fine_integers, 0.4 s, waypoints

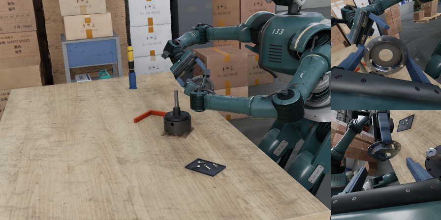R 403 -68 220, -21 87 -45, 70 -19 -69, 94. L 404 2 201, -34 -94 -9, -80 34 -50, 99. Base. Camera 886 1498 660, -21 -92 -32, -97 24 -6
40326,-6837,22030,-18335,-9094,-2838,9417,40357,212,20147,6270,-17252,12908,9912,0,0,0

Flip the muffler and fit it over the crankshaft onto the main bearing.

40215,-5978,21734,-18383,-9095,-2788,10117,40354,211,20160,6359,-17300,12835,8300,0,-26,-1
